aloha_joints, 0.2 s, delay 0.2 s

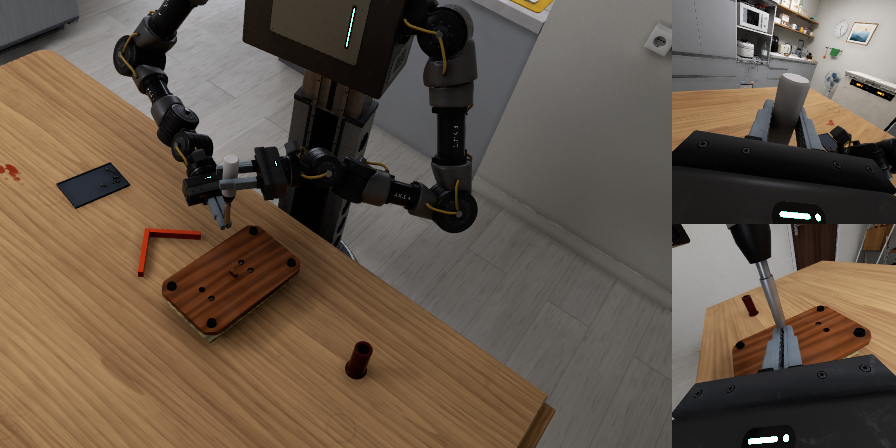R joints 15 32 -62 108 3 -12 29, 455 -11 153, 58 79 -21, 80 -60 0, 3. L joints 20 29 -60 125 9 -27 28, 469 -12 303, 66 -75 -4, -75 -66 0, 30. Torso joints 834. Base. Camera 1307 457 1250, -66 -17 -73, -42 89 17
[0.349, 0.499, -1.054, 2.178, 0.158, -0.471, 0.484, 0.28, 0.264, 0.555, -1.083, 1.890, 0.052, -0.205, 0.505, 0.03, 0.834, 0.000, 0.000, 0.000]

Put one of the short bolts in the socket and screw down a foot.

[0.349, 0.500, -1.054, 2.180, 0.158, -0.474, 0.486, 0.00, 0.265, 0.554, -1.083, 1.887, 0.051, -0.202, 0.506, 0.14, 0.834, 0.000, 0.000, -0.001]
